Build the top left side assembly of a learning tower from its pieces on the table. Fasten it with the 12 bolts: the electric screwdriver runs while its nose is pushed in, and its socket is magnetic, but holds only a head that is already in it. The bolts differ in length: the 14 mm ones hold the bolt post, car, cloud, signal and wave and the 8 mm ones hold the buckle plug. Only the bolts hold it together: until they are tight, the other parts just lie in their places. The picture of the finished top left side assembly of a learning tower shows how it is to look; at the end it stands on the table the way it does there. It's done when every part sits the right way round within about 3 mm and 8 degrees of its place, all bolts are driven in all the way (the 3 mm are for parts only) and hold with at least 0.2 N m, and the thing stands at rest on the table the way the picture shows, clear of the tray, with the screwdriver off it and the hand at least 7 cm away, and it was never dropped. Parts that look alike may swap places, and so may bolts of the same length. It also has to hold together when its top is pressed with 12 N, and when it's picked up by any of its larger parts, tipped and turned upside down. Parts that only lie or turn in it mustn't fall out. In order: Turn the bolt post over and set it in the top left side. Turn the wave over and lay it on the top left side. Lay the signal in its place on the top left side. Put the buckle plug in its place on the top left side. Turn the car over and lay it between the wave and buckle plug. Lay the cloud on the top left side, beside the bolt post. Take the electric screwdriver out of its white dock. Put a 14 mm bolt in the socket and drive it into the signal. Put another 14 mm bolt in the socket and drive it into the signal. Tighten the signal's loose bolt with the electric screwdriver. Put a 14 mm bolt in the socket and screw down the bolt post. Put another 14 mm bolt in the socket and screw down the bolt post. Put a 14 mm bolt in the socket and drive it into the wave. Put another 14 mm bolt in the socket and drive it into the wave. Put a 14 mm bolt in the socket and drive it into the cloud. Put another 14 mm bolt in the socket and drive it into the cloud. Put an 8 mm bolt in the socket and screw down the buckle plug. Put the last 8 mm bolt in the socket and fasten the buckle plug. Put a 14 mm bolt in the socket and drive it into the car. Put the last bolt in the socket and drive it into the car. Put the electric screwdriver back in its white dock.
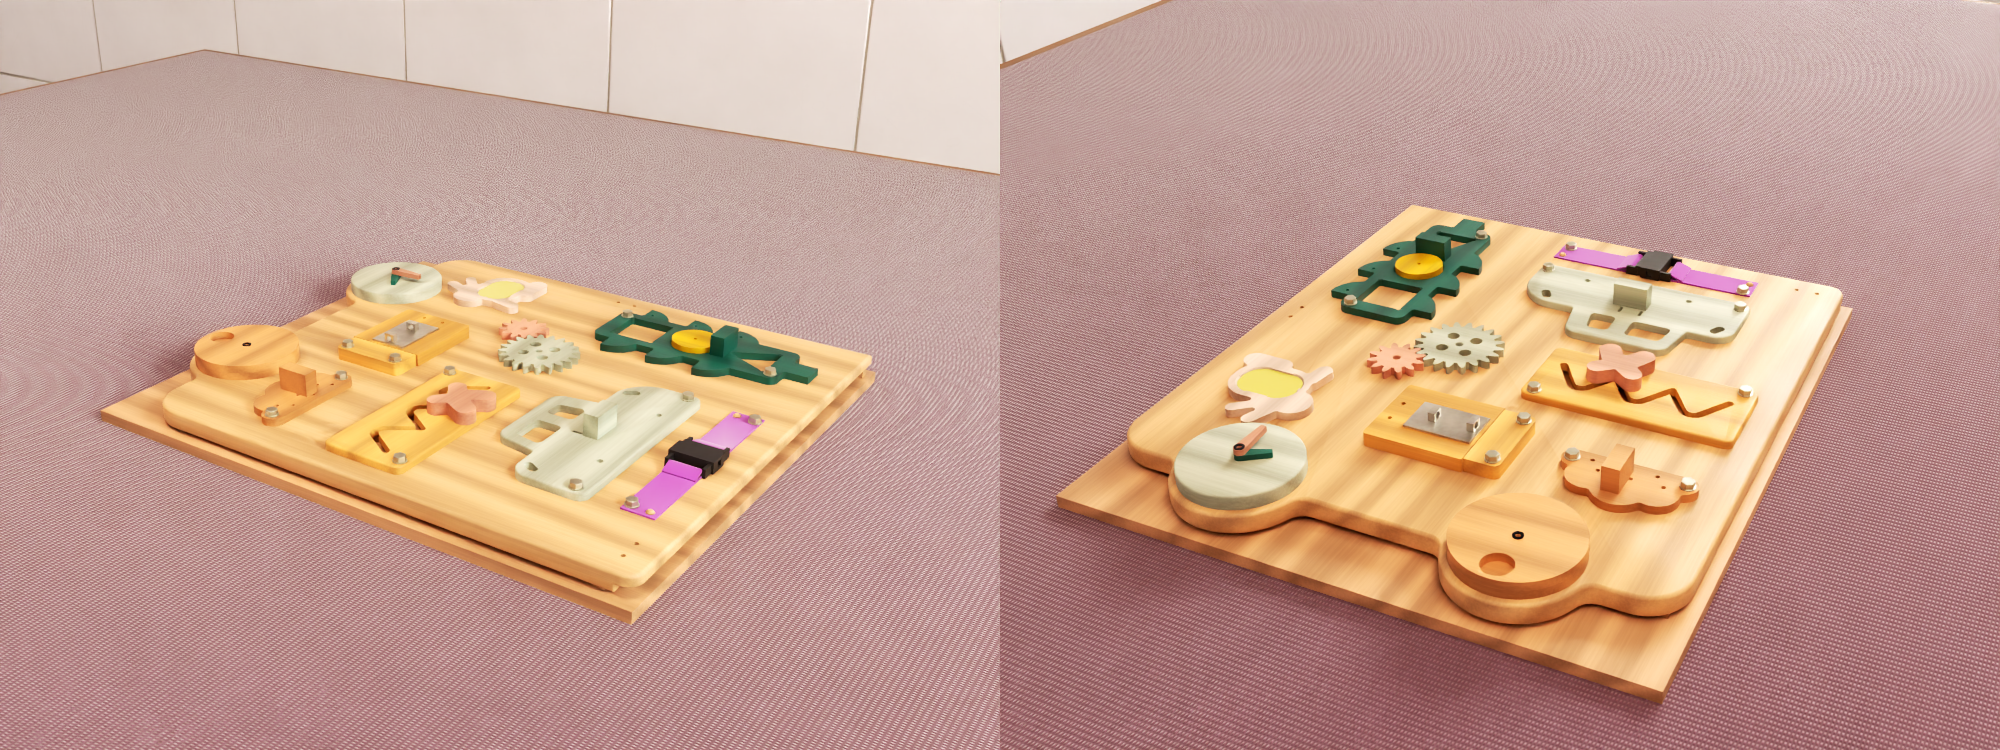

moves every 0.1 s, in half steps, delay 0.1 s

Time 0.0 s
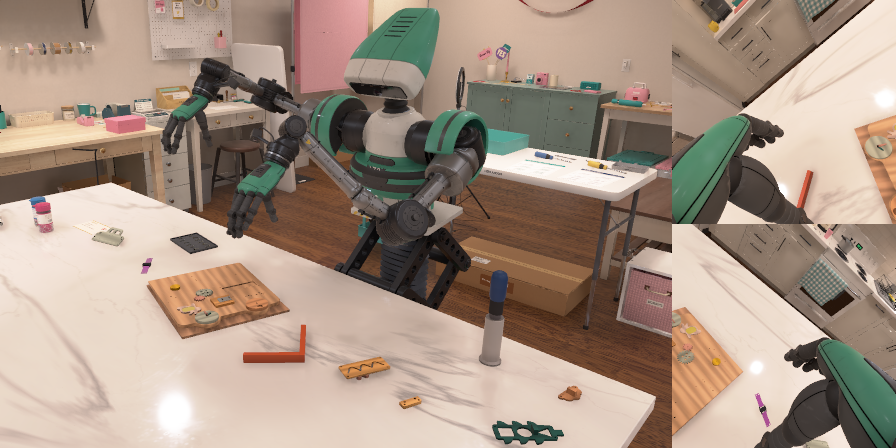C520 R402589646500600500433500426096t515488623i521606624m504606625r487607622l472604602e444567741 L457611552500600500567500574096t515512623i521394624m504394625r487393622l472396602e540616572

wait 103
Ri499500500m500492500r500498500
Ri497500500m500470494r500475500l501490505
Ri495500500m501448474r501445484l504460505
Ri495500500m502450454r502442458l507438483
Rm502472458r502464448l506450456
Rr501488467l503478457
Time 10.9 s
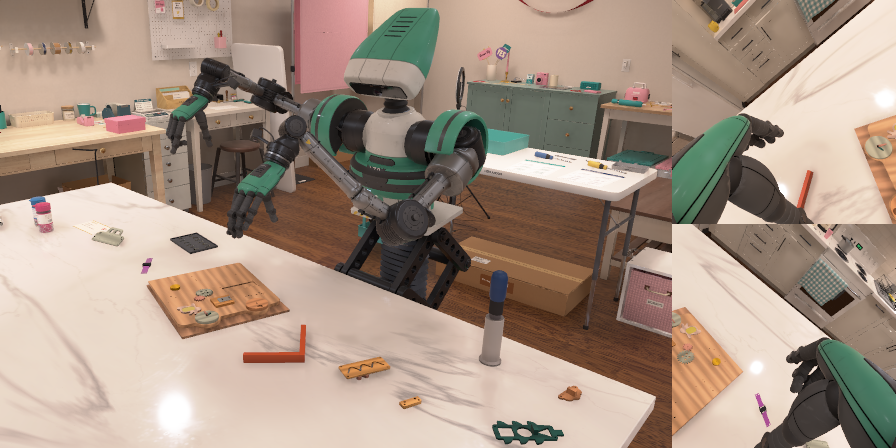C520 R402589646500600500433500426073t515488623i516605624m505547589r489544592l478548597e444567741 L457611552500600500567500574096t515512623i521394624m504394625r487393622l472396602e540616572

Rr501498489l500499478
Rr501500498l500500494
Rt500502501i500492502r500501496l500500496
Rt500508502i500486502
Rt500512501i500484497
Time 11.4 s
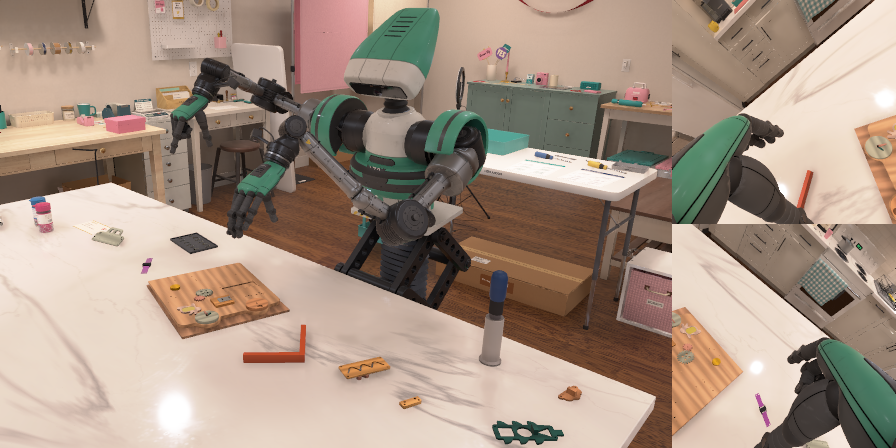C520 R402589646500600500433500426068t515489623i515600625m506544575r490540568l479538561e444567741 L457611552500600500567500574096t515512623i521394624m504394625r487393622l472396602e540616572

Rt500513501i500489493r500500499
Rt500509500i500490486
Ri500496492
Rt500501497i500496492
Rt500505493
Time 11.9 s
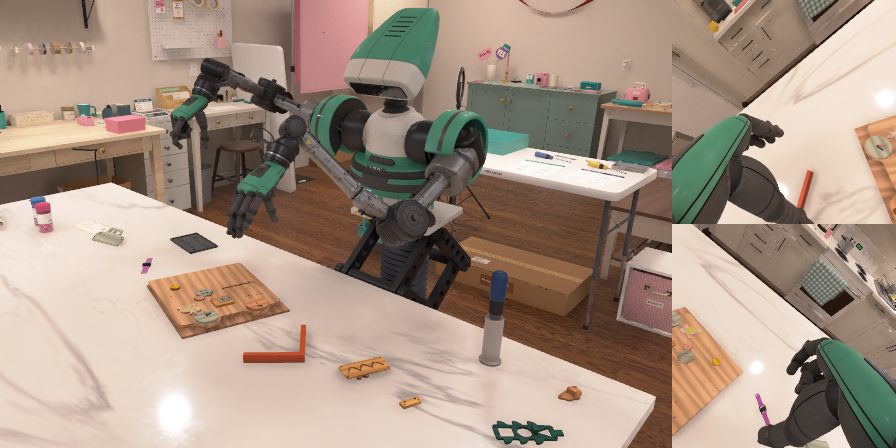C520 R402589646500600500433500426044t515504625i515581613m506544575r490540566l478539560e444567741 L457611552500600500567500574096t515512623i521394624m504394625r487393622l472396602e540616572

Rt500510485
Rt500511492i500497500m500500499
Rt500512501i501489497m500500497r500500498l501501498
Rt501517501i503483494r500500497l501500497
Rt501516498m500500497r500500497l501500497
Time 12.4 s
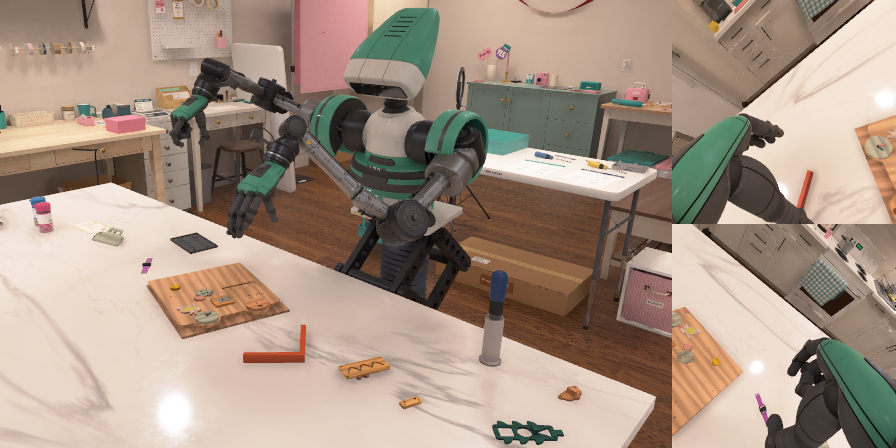C520 R402589646500600500433500426028t515517615i516575609m506544573r490540566l479539559e444567741 L457611552500600500567500574096t515512623i521394624m504394625r487393622l472396602e540616572

Rt500492492i498511502m500500502r500500501l500500501
Rm500500502l500500502
Rm500500503
Rt500495498m500500501r500500501l500500501
hold
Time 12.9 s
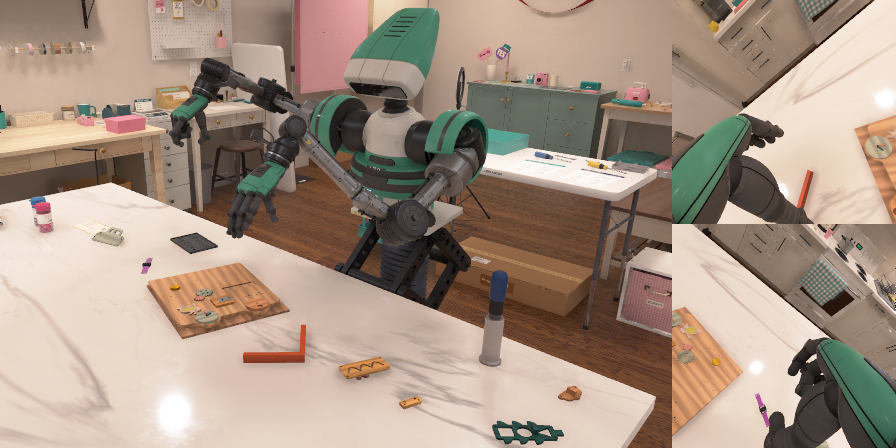C520 R402589646500600500433500426031t516516609i516579609m506544574r490540565l479539559e444567741 L457611552500600500567500574096t515512623i521394624m504394625r487393622l472396602e540616572

hold
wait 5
Li499500500m500504500
Li498500500m500524497r500516501l500505502
Li496500500m501550480r500543492l502529507
Li495500500m502554456r502561465l506557491
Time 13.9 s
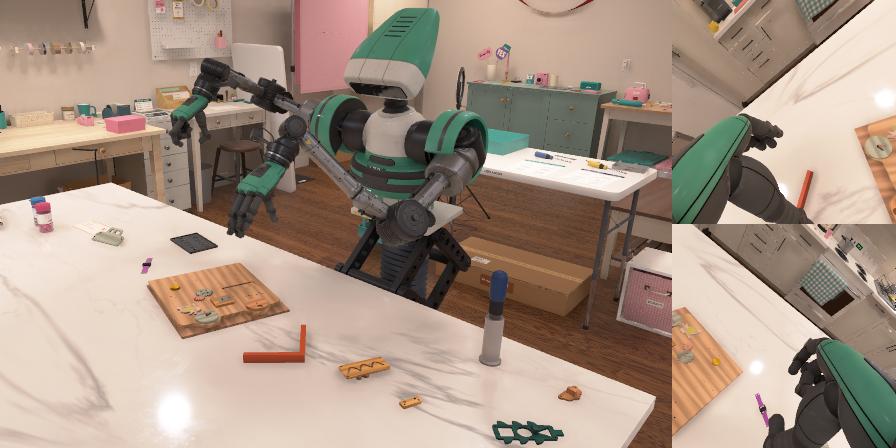C520 R402589646500600500433500426032t516514608i516580609m506544574r490540566l479539560e444567741 L457611552500600500567500574094t515512623i520394624m504411624r487404623l472400604e540616572

Lm502532457r503546448l507557463
Lm501511475l504531455
Ll500507469
Lm500501495l500500490
Lt500499500i500501500r500500496l501499495
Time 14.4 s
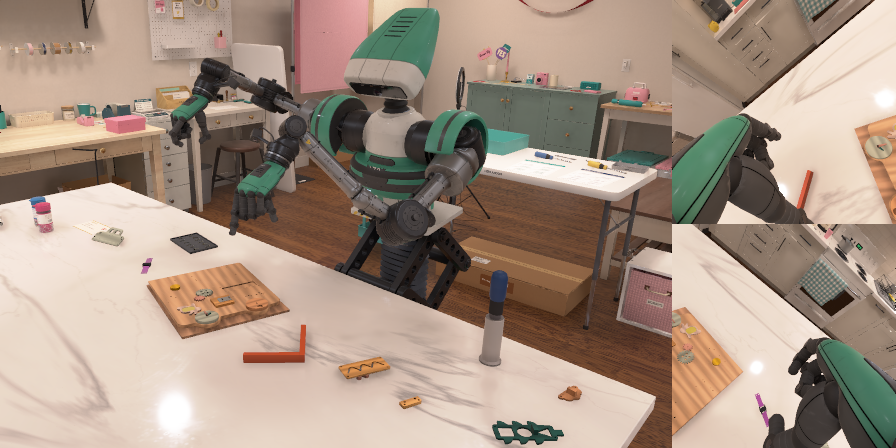C520 R402589646500600500433500426032t516514608i516580609m506544574r490540566l479539560e444567741 L457611552500600500567500574071t515512623i515396624m506456578r490460570l478462563e540616572

Lt500494501i500507501
Lt500489501i500511500
Lt500486500i500508499
Lt500487495i500505497
Lt500488489i500507490
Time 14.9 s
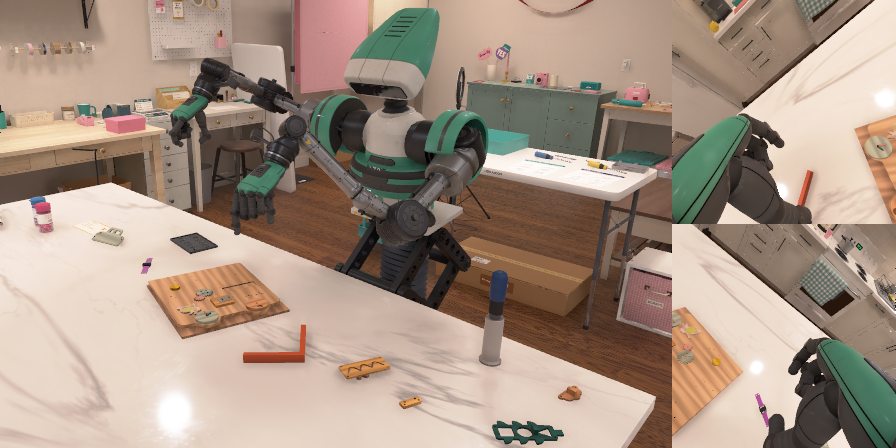C520 R402589646500600500433500426032t516514608i516580609m506544574r490540566l479539560e444567741 L457611552500600500567500574050t515498624i515410625m506456574r490460567l479461559e540616572

Lt500488484i500511483
Lt501490487i501510485
Lt501488493i501510492
Lt501490497i501510498
Lt500496499i500502499r500499499
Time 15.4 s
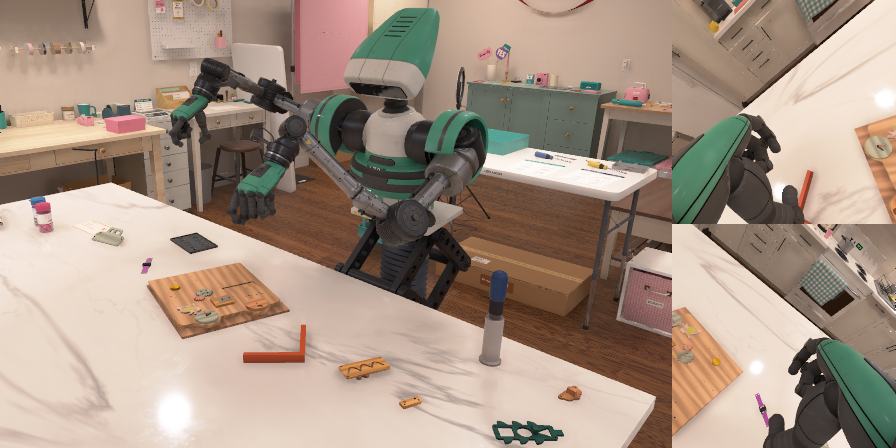C520 R402589646500600500433500426032t516514608i516580609m506544574r490540566l479539560e444567741 L457611552500600500567500574023t517479607i516426608m506456574r490460567l479461559e540616572

Lt500490497i501507497m500500498r500500498l500500498
Lt502483494i503514493m500500497r500500497
Lt502480492i503517492m500500497r500500497l500500497
Lt502485494i502513495m500500497r500500497
Lt499513505i498491506m500500502r500500502l500500502
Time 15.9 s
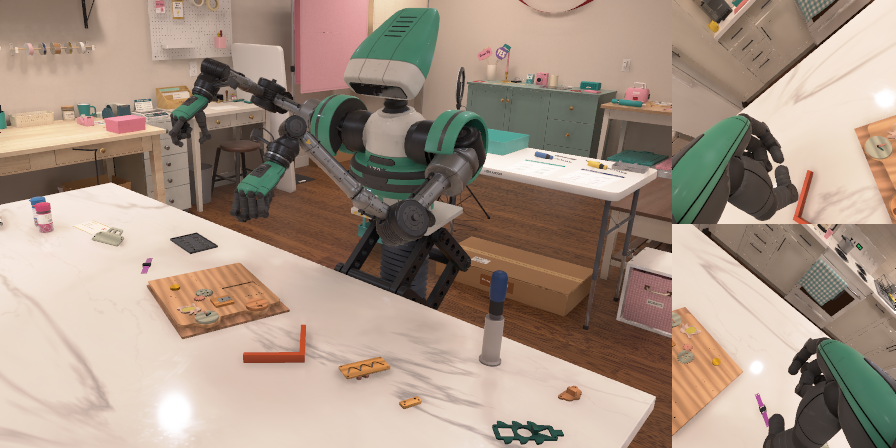C520 R402589646500600500433500426032t516514608i516580609m506544574r490540566l479539560e444567741 L457611552500600500567500574000t518458600i520444600m506456570r490460563l479460556e540616572

Lm500500502r500500502l500501503
Lt499514505m500500502
Lm500500502r500500501
Li500499501
hold
hold
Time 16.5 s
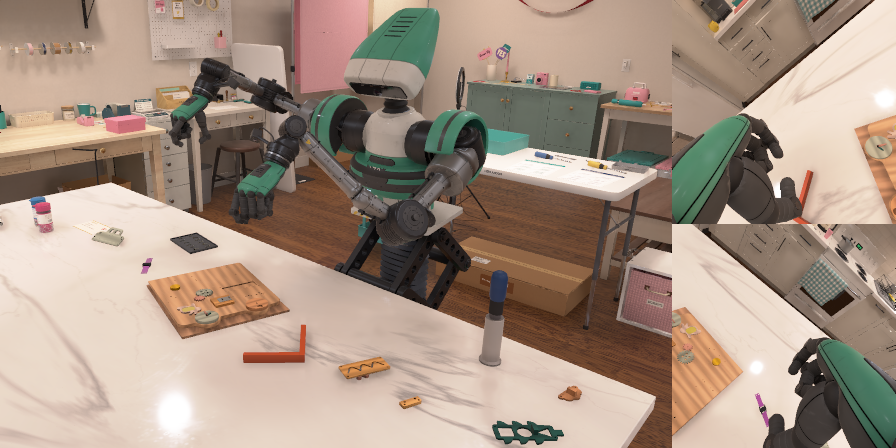C520 R402589646500600500433500426032t516514608i516580609m506544574r490540566l479539560e444567741 L457611552500600500567500574014t517474606i517432608m506456574r490460565l479461559e540616572

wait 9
L504500498
L512508492500496500500e516500488
L524518481500488500500e534500474
L543530465500480500500e552504465
L560540455500476500500
L568548448500472500500
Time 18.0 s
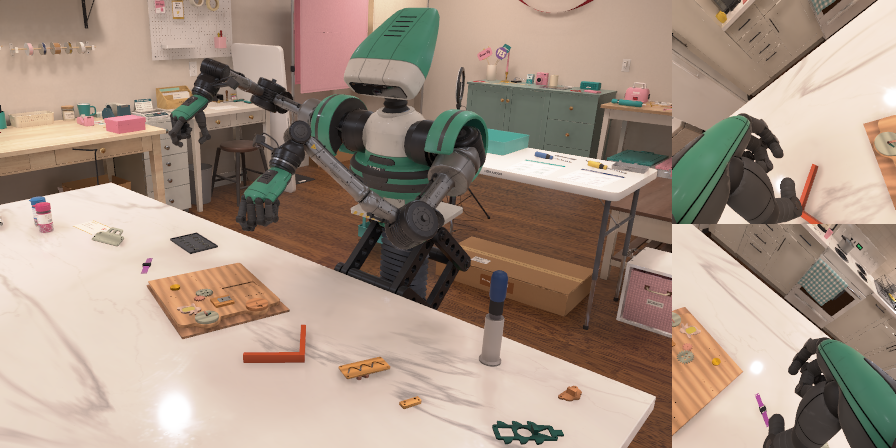C520 R402590646501600500433500426032t516514608i516580609m506544574r490540566l479539560e444567741 L462615548500600500561500579014t517474606i517433608m506456574r490460565l479461559e546616568

L569550446500468500500e561530488
L569550446500468500500
L569550446500470500500
L571552445499470498500
L572552447499468498500
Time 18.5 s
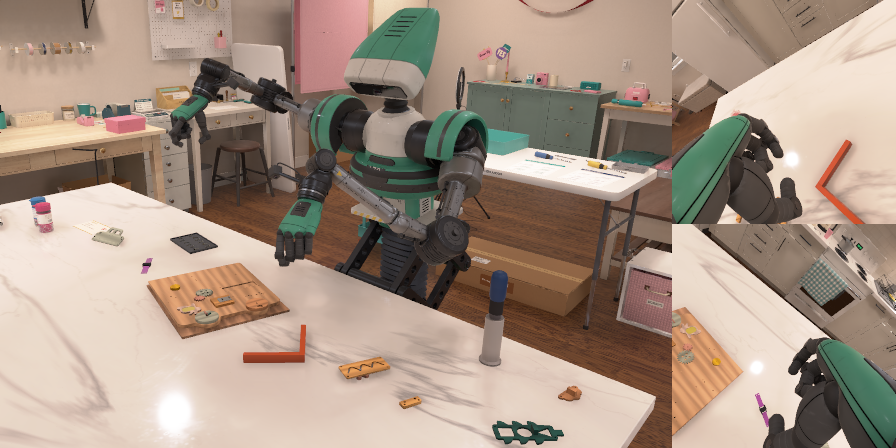C520 R402590646501600500433500426032t516514608i516580609m506544574r490540566l479539560e444567741 L481628534499600500536500593014t517474606i517433608m506456574r490460565l479461559e563624565

L571550445499468498500
L571550445499470498500
L571550445500470500500
L571552445500468500500e548510503
L571552445499468498500
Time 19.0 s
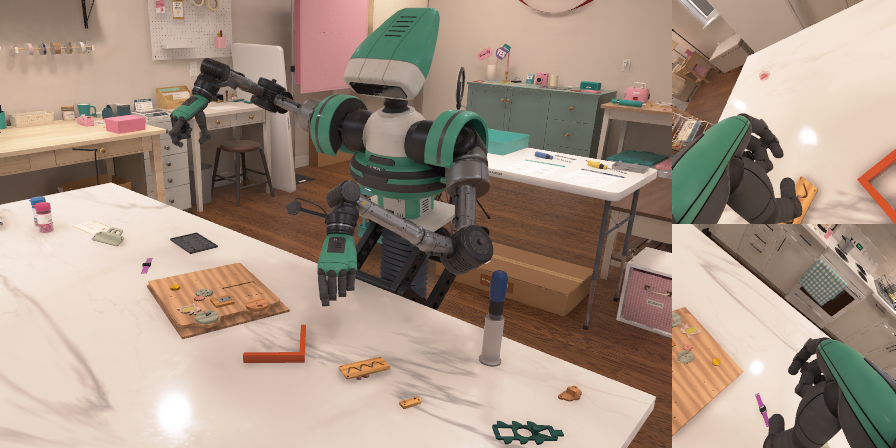C520 R402590646501600500433500426032t516514608i516580609m506544574r490540566l479539560e444567741 L500642519500600500508500600014t517474606i517433608m506456574r490460565l479461559e577630566

L572550447499468498500
L570550447498468501500
L569552446498468501500
L569552446499470498500
L570550447499470498500
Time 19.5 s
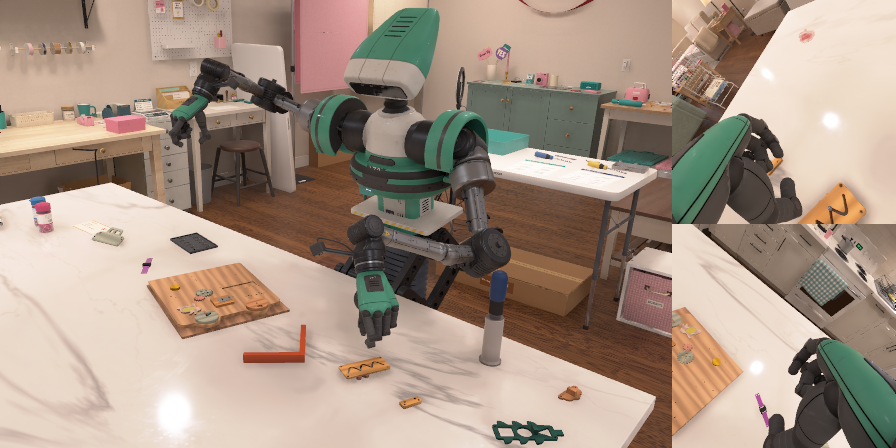C520 R402590646501600500433500426032t516514608i516580609m506544574r490540566l479539560e444567741 L520656505500600499478501598014t517474606i517433608m506456574r490460565l479461559e587632568

L568548448498470501500e519498502
L561544452498474501500
L546532466499480498500
L528520480499486498500
L513508491
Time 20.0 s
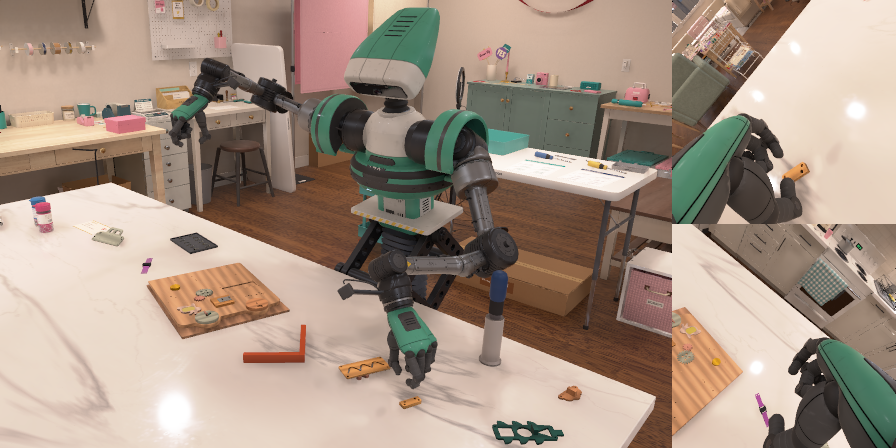C520 R402590646500600500433500426032t516514608i516580609m506544574r490540566l479539560e444567741 L537669492501600499455501589014t517474606i517433608m506456574r490460565l479461559e591632569

L504502498
hold
hold
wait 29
L500502500
L503508501
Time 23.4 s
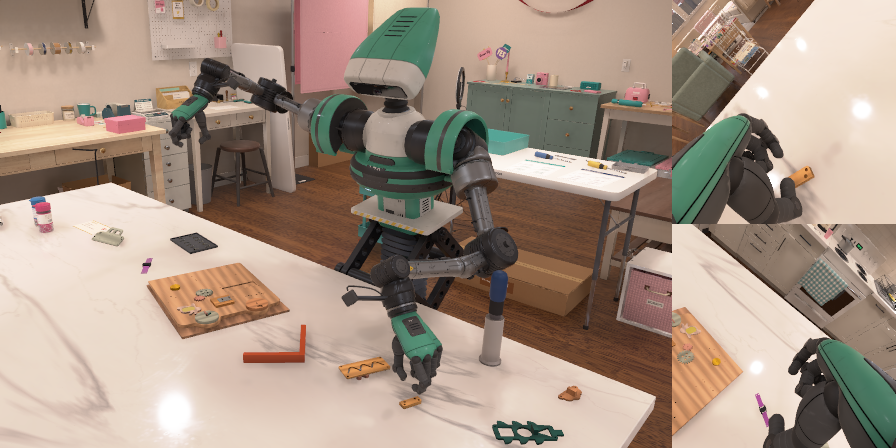C520 R402590646500600500433500426032t516514608i516580609m506544574r490540566l479539560e444567741 L538670491501600499452502588014t517474606i517433608m506456574r490460565l479461559e591632569

L505520502
L506530504500502500500
L506534504
L505534502
L504528500
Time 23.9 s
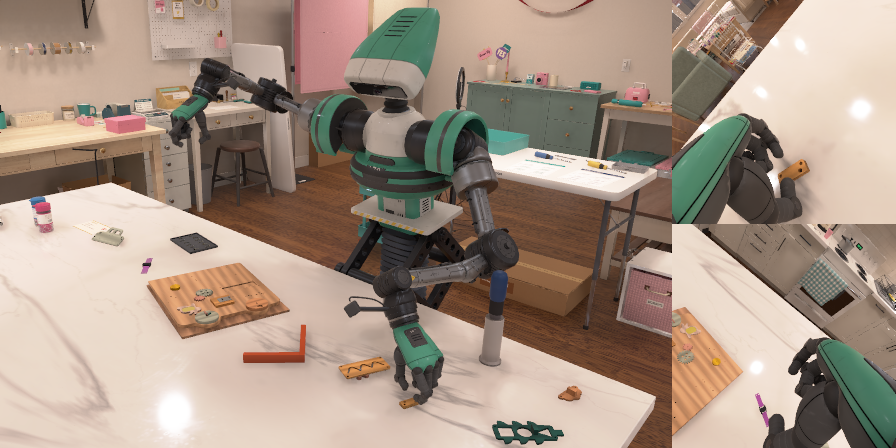C520 R402590646500600500433500426032t516514608i516580609m506544574r490540566l479539560e444567741 L540677492501600499453502588014t517474606i517433608m506456574r490460565l479461559e592634570

L503520501
L503514501
L501510502
hold
hold
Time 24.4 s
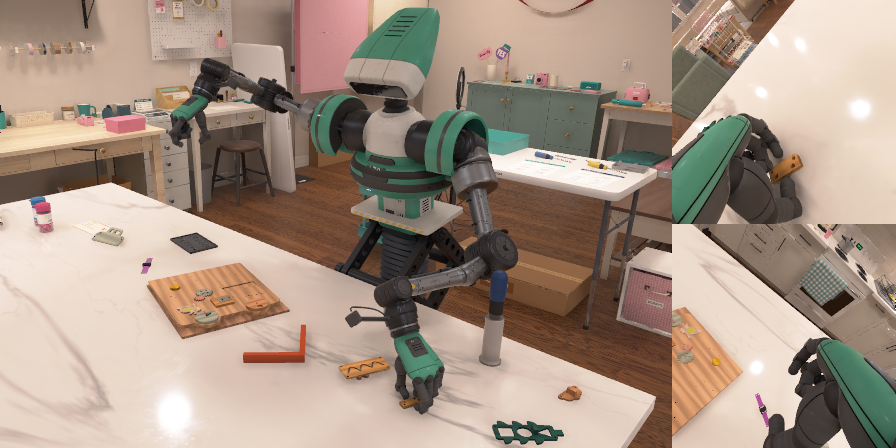C520 R402590646500600500433500426032t516514608i516580609m506544574r490540566l479539560e444567741 L540681492501600499453502588014t517474606i517433608m506456574r490460565l479461559e592635572

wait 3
L500502500
Li499500500
hold
L500502500
hold
L500504500
Lt500496500i500504500
Lt500495500i500505500
hold
Li501505500
hold
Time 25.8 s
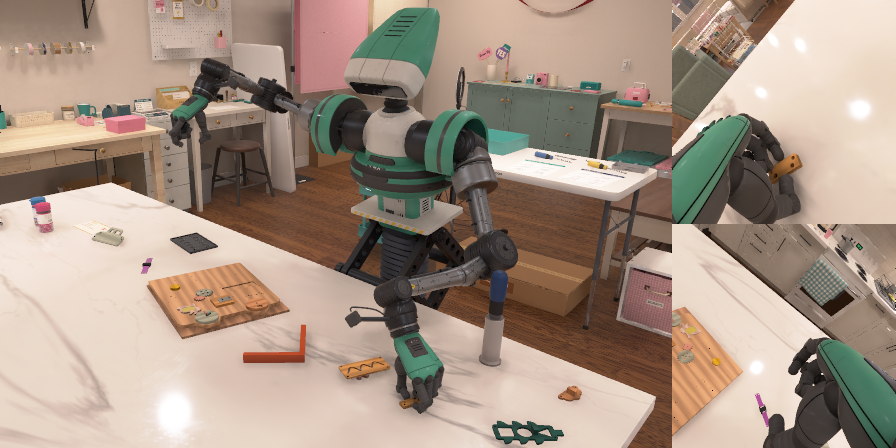C520 R402590646501600500433500426032t516514608i516580609m506544574r490540566l479539560e444567741 L540681492501600499453502588008t517470606i518437607m506456574r490460565l479461559e592635572

L502502499t501498500i501504500
Lt500497500i500504500
Lt501501500i499500500
Lt500498499i500502499m500500499r500499499l500499499
Lt501495497i501505497m500500497r500500497l501499498
L500502500t501494497i501506497l501499497
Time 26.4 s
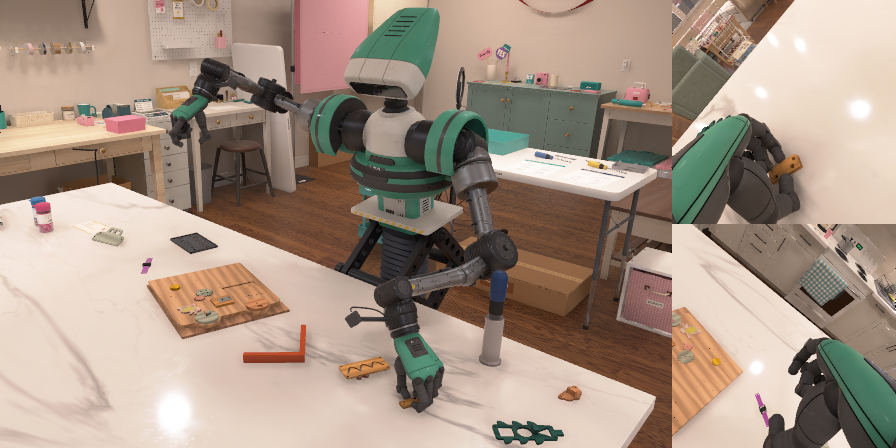C520 R402590646501600500433500426032t516514608i516580609m506544574r490540566l479539560e444567741 L540681492501600499453502588005t517469606i518440607m506456574r490460565l478461559e592635572

Lt500494497i501508497m500500497r500500497e478526524
Lt500493497m500500497r500500497l500500498
Lm500500497r500500497l500500498
Lm500500497r500500497l500500498
Lm500500497r500500497l500499498
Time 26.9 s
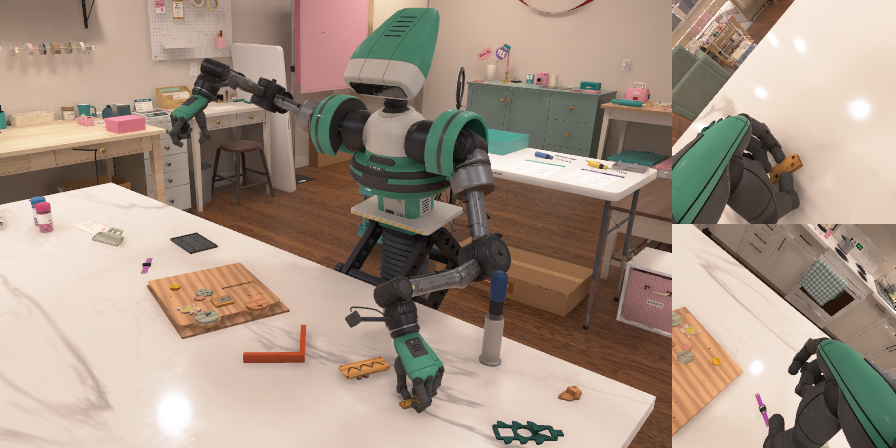C520 R402590646501600500433500426032t516514608i516580609m506544574r490540566l479539560e444567741 L540681491501600499453502588004t518467606i518440608m506456569r491460560l479460555e589638574

Lm500500497l500499498
Lm500500497r499499498l500499498
Ll500499498
Lm500499498r500499499
Lr500498499
hold
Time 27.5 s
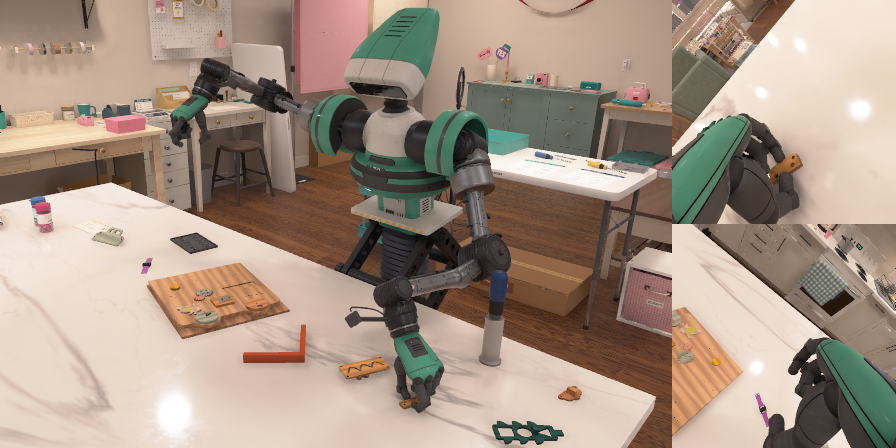C520 R402590646500600500433500426032t516514608i516580609m506544574r490540566l479539560e444567741 L540681492501600498453502588004t518467606i518440608m506456563r490459557l478458551e589638574

hold
hold
Lt500494497r500499500
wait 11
Lt499494497
R502500499499500498500
R506506495496504493500 L500500500
R512514488494508483500 L501496502
R520524481488512470500 L500486500i502509496
R526530476483518461500 L500472500
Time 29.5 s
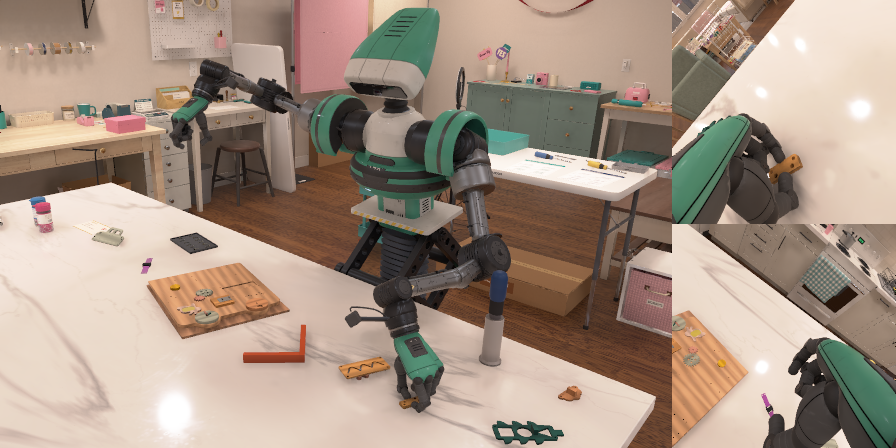C520 R404592644510599496430504428032t516514608i516580609m506544574r490540566l479539560e443567741 L540681492501600499453502588004t517467606i518440608m506455563r490457556l478458551e590638574

R531536471480520456500 L500454500
R533542472481520453500 L497444504500504500500
R533542472480520452500 L489442514500508504500
R534542470479522453500 L479448530501514511500
R534542470479522453500 L464460549501524520500
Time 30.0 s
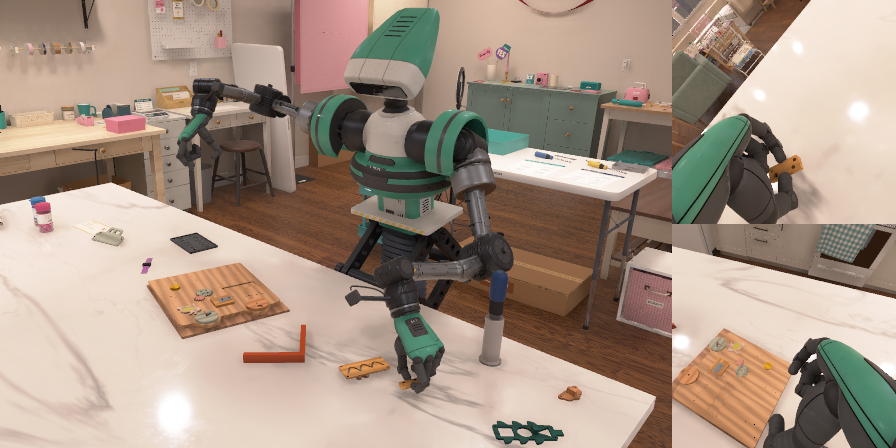C520 R413601636544587477424522439032t516514608i516580609m506544574r490540566l479539560e442572740 L539669493500600498456501590004t516467606i519441608m506455563r490457556l478458551e591637573

R535544471480520452500 L451468564503534523500t501494497
R536544473481520453500 L449472572502538526500
R537544471480522454500 L445472574503538528500e534514528
R538544472479522453500 L442474576503538530500i501508495
R539544472479522453500 L442474576503540530500
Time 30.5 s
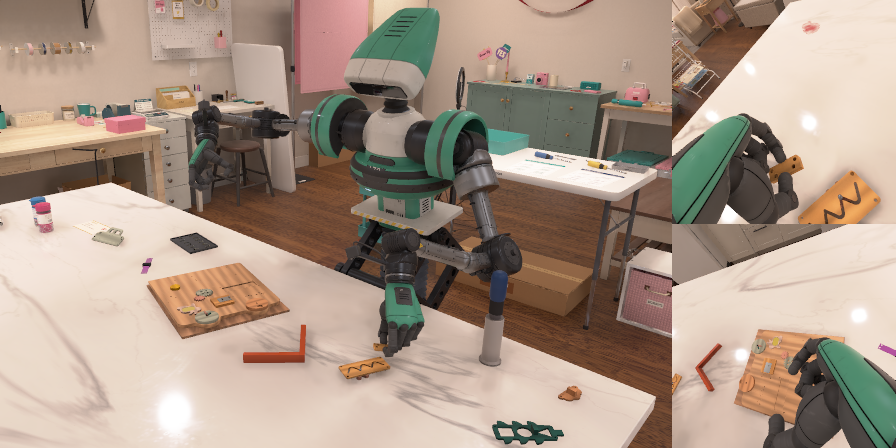C520 R424611627569555452428546448032t516514608i516580609m506544574r490540566l479539560e442593740 L525660510479598502484494599004t517467606i519441608m506455563r490457556l478458551e599640580

R539546470481520453500 L442474576503540530500
R539546472481520453500 L439474575503540530500
R539546472480522454500 L441476574502538530500
R540546469480522454500e541560502 L442476576502538530500
R542544468480520452500 L442474576503540530500
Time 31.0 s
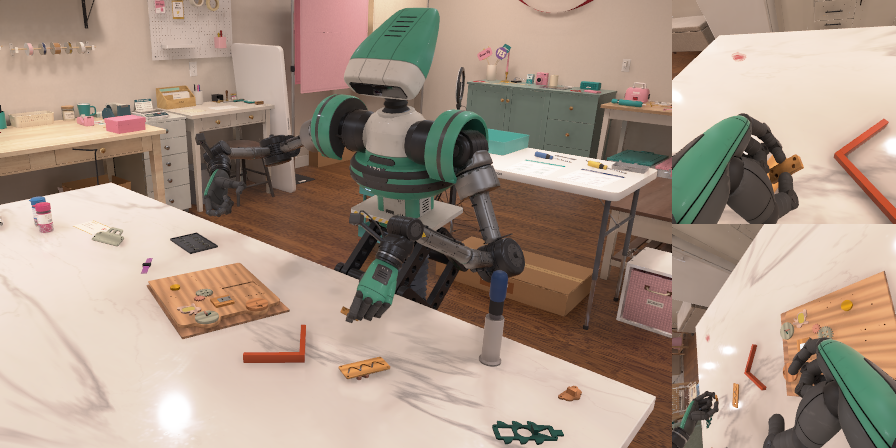C520 R435622619572511432443566451032t516514608i516580609m506544574r490540566l479539560e450615741 L508653530457589516522494597004t517467606i519441608m506455563r490457556l478458551e602644587

R542546468480520452500 L439474575503540530500
R542546468481522453500 L438476573503540530500
R542542468482522455500 L438476573503540530500
R541532466483518461500 L440474572502538530500
R539520465488514470500 L438474573502538530500
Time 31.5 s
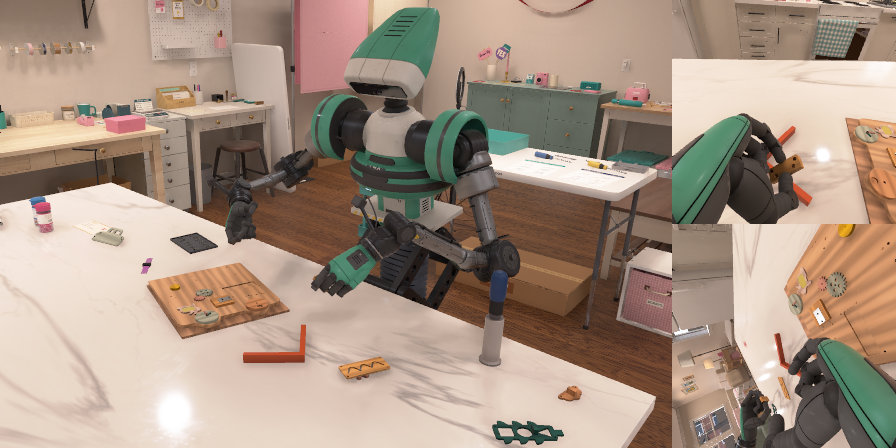C520 R446632610553469421466577447032t516514608i516580609m506544574r490540566l479539560e463631739 L491645551445575536557503582004t517467606i519441608m506455563r490457556l478458551e600647591

R531502464494508483500 L437476571503540530500
R525490465496504493500 L437476571503540530500
R515488472 L438478573503538530500
R509492482 L436478574503538530500
L436476574503538530500
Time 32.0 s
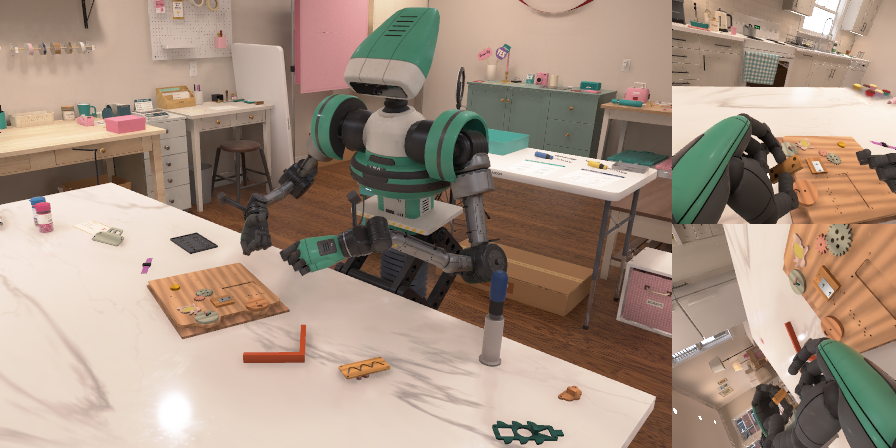C520 R453632600542456420474578443032t516514608i516580609m506544574r490540566l479539560e466637734 L475638572443559558579520557004t517467606i519441608m506455563r490457556l478458551e592649591

L437474571501538529500
L438476569503536528500
L444480563503532523500
L459484547502524517500e452496497
L476490528502514513500e475492486
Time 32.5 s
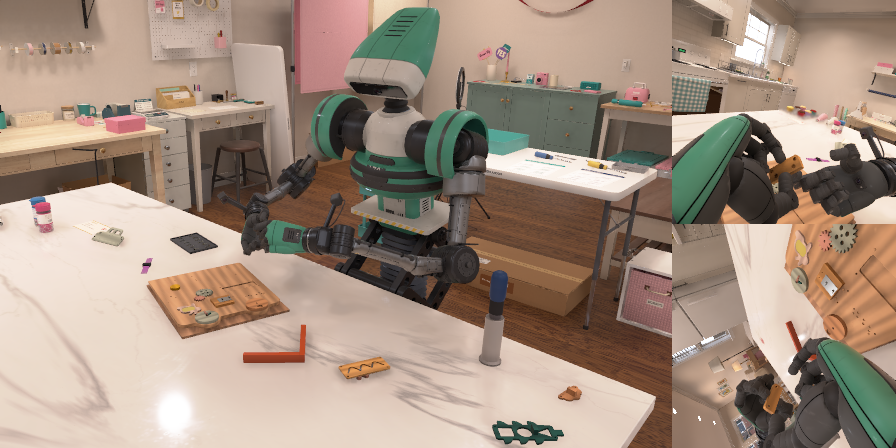C520 R453632600542457420474578444032t516514608i516580609m506544574r490540566l479539560e465637733 L457631593455544577587542527004t517467606i519441608m506455563r490457556l478458551e572649592

L490496512501506506500
hold
hold
hold
hold
hold
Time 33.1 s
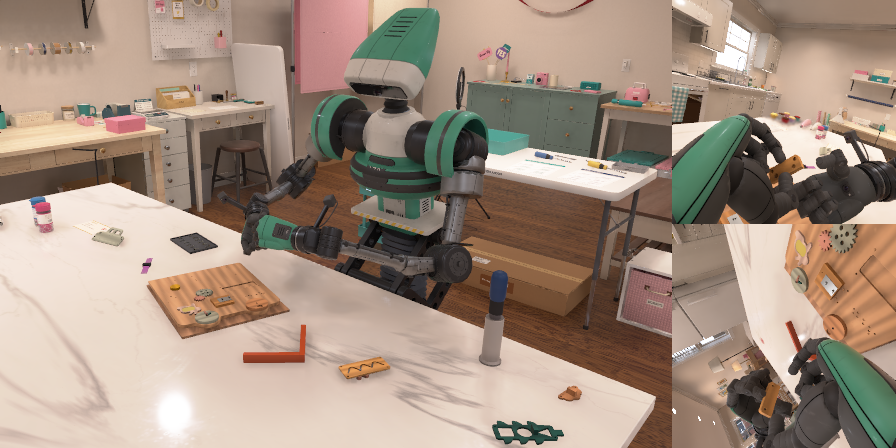C520 R453632600542457420474578444032t516514608i516580609m506544574r490540566l479539560e465637733 L455630595456542580586545524004t517467606i519441608m506455563r490457556l478458551e571648590

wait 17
R502498499
R504496494
R507494488497498499500
R509490482493498499500
R512488479492500502500
R512490479496500500500
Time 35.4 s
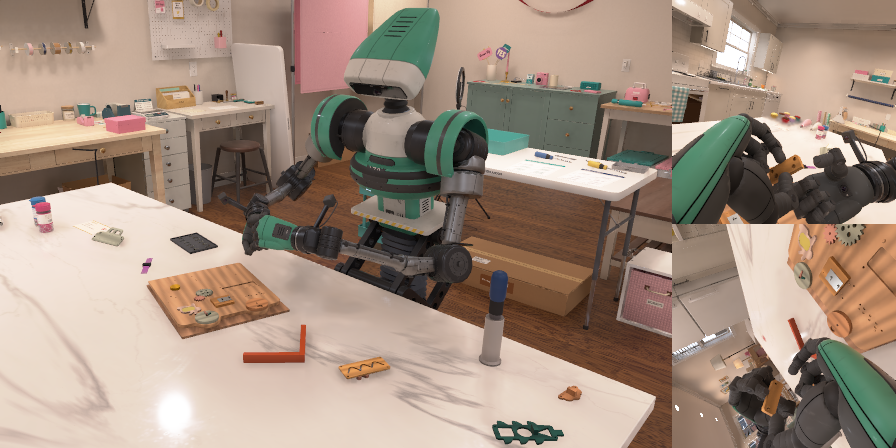C520 R455631597543455422475577442032t516514608i516580609m506544574r490540566l479539560e465639731 L455630595456542580586545524004t517467606i519441608m506455563r490457556l478458551e571648590

R509490482497500499500
R506492486
R506494490
R504496494
R503496496
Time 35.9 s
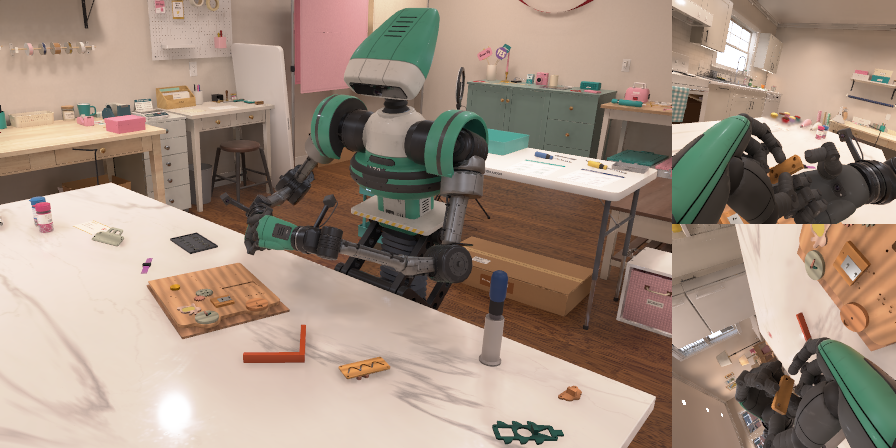C520 R457628593543452423474575439032t516514608i516580609m506544574r490540566l479539560e464640727 L455630595456542580586545524004t517467606i519441608m506455563r490457556l478458551e571648590

hold
hold
hold
Rt500504498i501495499
R500500500t500505498
hold
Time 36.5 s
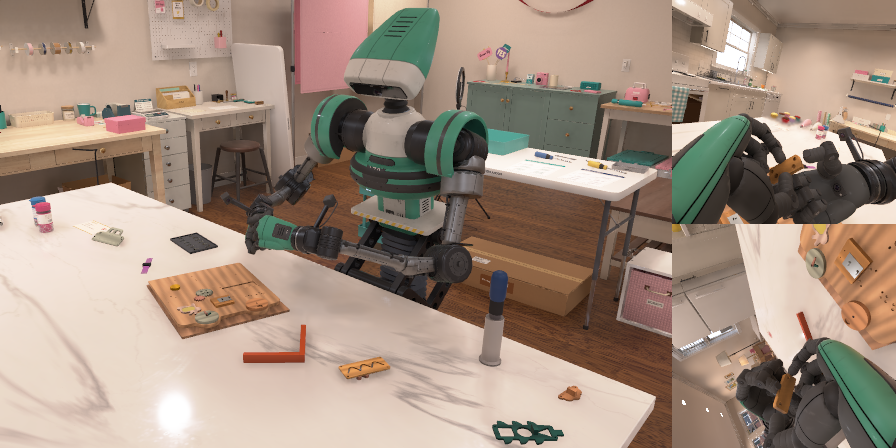C520 R458628592543453423474575440029t516516607i516577608m506544574r490540566l479539560e464640727 L455630595456542580586545524004t517467606i519441608m506455563r490457556l478458551e571648590

Rt501505500i501495500
Ri501495500
Rt500499500i500499500
Rt500501499i500497498m500500499r500500499l500500499
Rt500505499i501495498m500500497r500500497l501500497
Rt500507498i501493497
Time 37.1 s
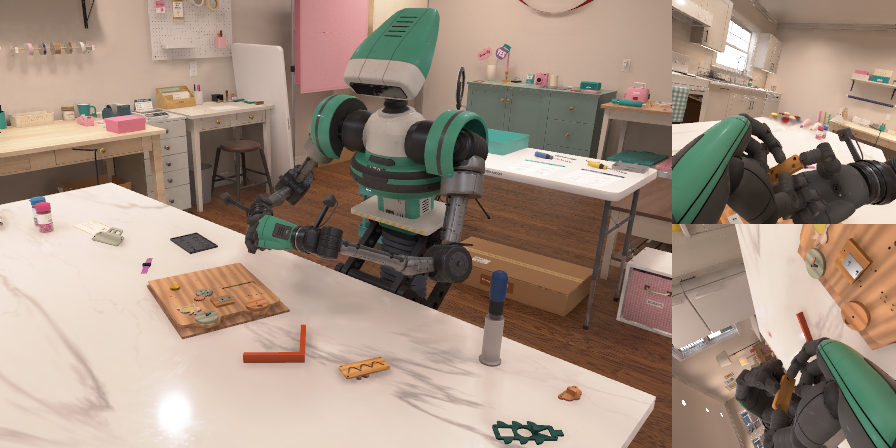C520 R458628592543453423474575440024t516519606i517573607m506544574r490540565l478539559e464640727 L455630595456542580586545524004t517467607i519441608m506455563r490457556l478458551e571648590

Ri501494498m500500497r500500497l501501497
Rt501507498i501492498m500500497r500500497
Rm500500497r500500497l500500498
Rm500500497r500500497l500500498
Rm500500497r500500497l500500498
